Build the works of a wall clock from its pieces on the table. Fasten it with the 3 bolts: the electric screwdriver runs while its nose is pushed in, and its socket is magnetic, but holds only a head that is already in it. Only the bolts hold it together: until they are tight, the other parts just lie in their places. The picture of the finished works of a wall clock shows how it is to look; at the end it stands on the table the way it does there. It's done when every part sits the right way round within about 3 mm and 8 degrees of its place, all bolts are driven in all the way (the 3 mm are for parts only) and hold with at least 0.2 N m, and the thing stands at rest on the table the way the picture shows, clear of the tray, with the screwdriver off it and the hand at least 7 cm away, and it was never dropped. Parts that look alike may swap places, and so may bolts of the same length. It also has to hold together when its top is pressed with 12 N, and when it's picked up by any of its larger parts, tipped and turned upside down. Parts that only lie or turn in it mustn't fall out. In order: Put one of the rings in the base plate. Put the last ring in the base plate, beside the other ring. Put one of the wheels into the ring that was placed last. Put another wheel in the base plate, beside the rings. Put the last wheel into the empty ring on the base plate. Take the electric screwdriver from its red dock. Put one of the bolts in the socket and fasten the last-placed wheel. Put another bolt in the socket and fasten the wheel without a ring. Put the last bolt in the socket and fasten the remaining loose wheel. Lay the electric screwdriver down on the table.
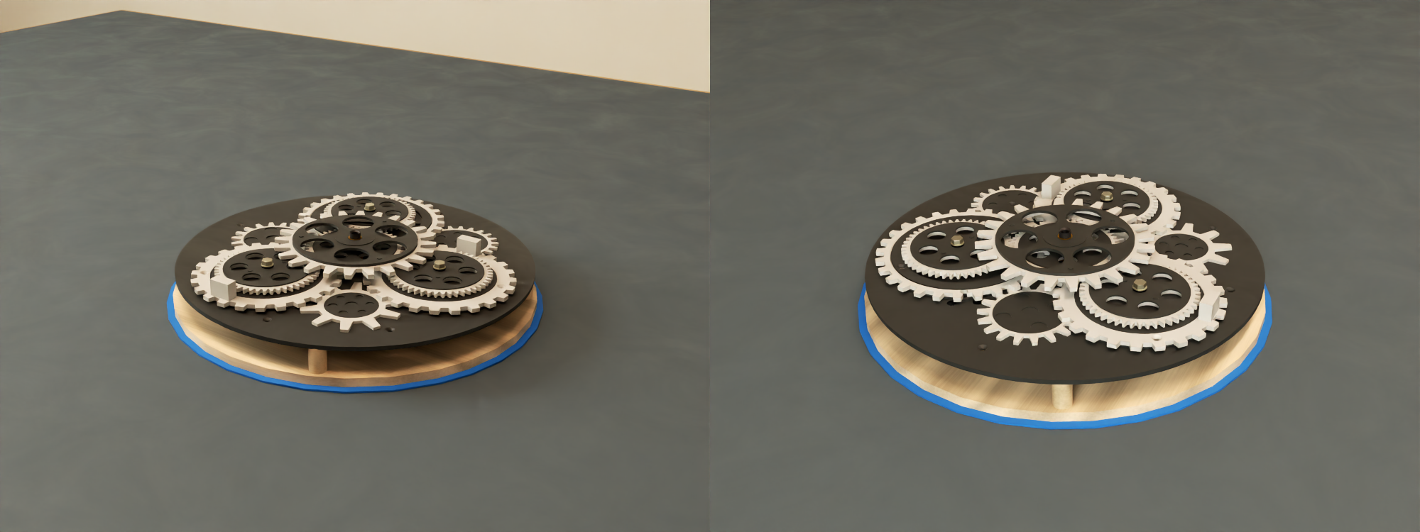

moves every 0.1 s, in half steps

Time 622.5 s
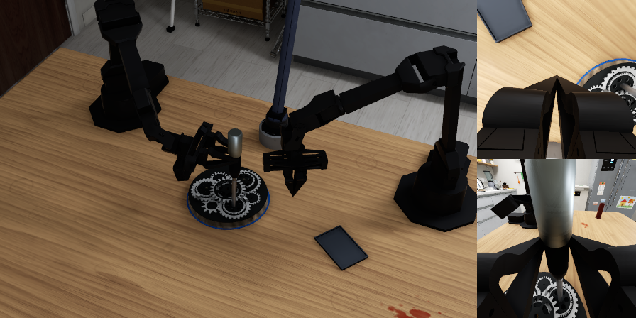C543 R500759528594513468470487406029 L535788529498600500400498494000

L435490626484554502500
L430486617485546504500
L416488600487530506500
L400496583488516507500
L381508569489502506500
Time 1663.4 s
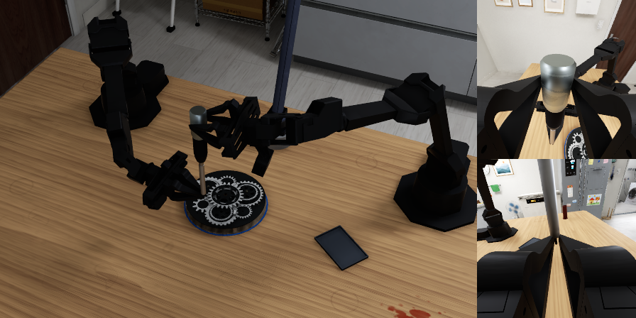C543 R480757495586508449449498414005 L483703495407512536536499593035

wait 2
R500470500
R501478502
R503486500
R502492503
R502496503
R501498502
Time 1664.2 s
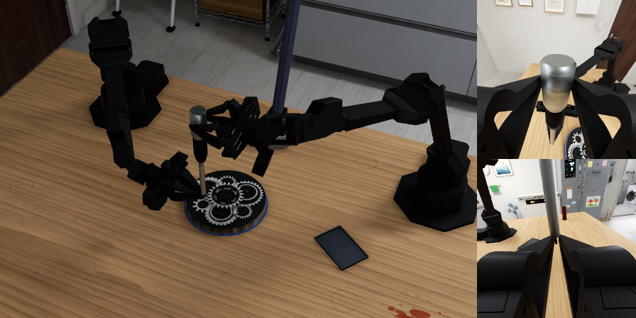C543 R480757495585507448448497415005 L483703495407512536536499593035

R498500501
hold
hold
hold
hold
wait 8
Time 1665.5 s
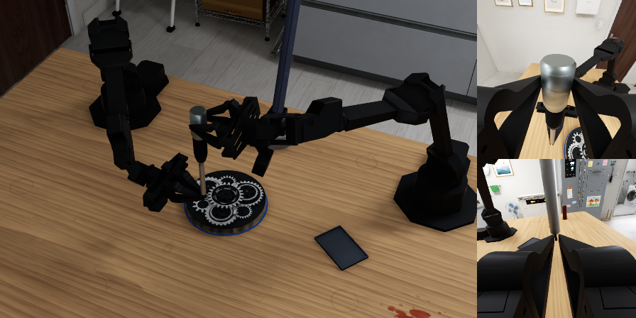C543 R480758495585507448448497414005 L483704495407512536536499593035

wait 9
L512462508
hold
hold
hold
hold
hold
hold
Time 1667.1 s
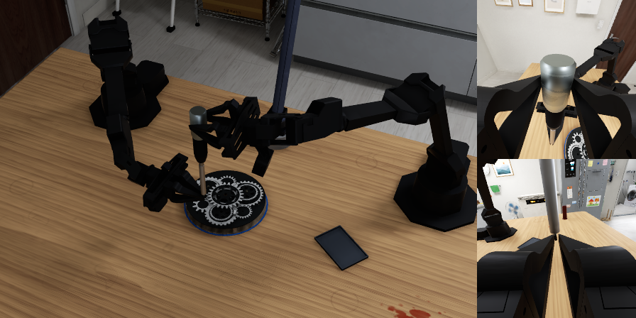C543 R480758495585507448448497414005 L483704495407513536536499593035

hold
hold
hold
hold
hold
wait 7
